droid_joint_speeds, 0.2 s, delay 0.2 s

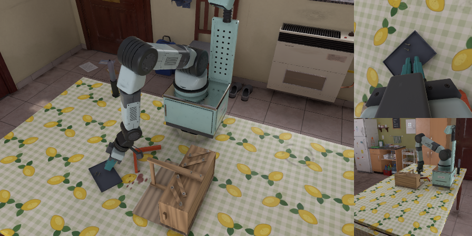R joints 8 57 -11 124 27 -28 26, 414 -236 798, 31 -43 -85, -89 -45 -9, 10. Camera 1009 379 1735, -69 -33 -64, -42 91 -2

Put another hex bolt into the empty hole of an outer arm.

[-0.40, 0.08, -0.42, -0.21, 0.61, 0.61, 0.06, 0.86]
